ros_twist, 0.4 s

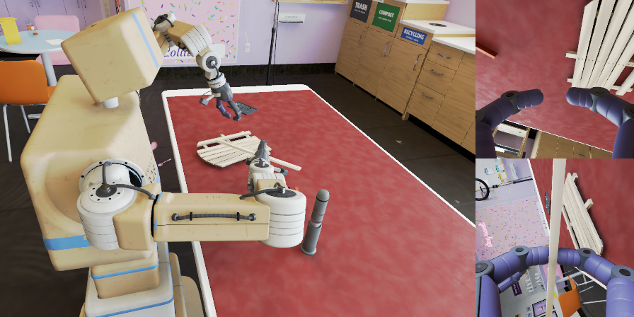R 452 117 182, 30 90 -31, -31 -22 -93, 1, tips 0 -11 130, 0 7 129. L 406 284 235, 39 -2 -92, -37 91 -18, 21, tips 0 19 130, 0 -19 131. Base. Camera 112 -711 758, 26 79 -56, 96 -27 6

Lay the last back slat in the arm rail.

right_twist: {linear: {x: -0.009, y: 0.075, z: -0.107}, angular: {x: 0.03, y: -0.48, z: 0.13}}
right_gripper: {position: 0.000}
right_thumb: {thumb_x: 0.000, thumb_y: 0.000, thumb_z: 0.000}
right_index: {index_x: 0.000, index_y: 0.004, index_z: 0.003}
left_twist: {linear: {x: 0.103, y: -0.193, z: -0.092}, angular: {x: 0.00, y: 0.55, z: -1.04}}
left_gripper: {position: 0.032}
left_thumb: {thumb_x: 0.000, thumb_y: 0.009, thumb_z: 0.000}
left_index: {index_x: 0.000, index_y: -0.009, index_z: 0.000}
cmd_vel: {linear: {x: 0.000, y: 0.000}, angular: {z: 0.000}}
